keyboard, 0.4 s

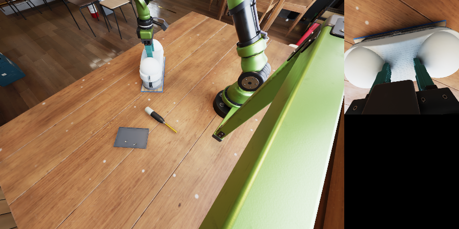R -116 389 592, 0 100 0, 2 0 100, 51. Camera 527, 0 88 47, 100 0 0

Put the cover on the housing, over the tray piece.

> d1 f16 w1 z11
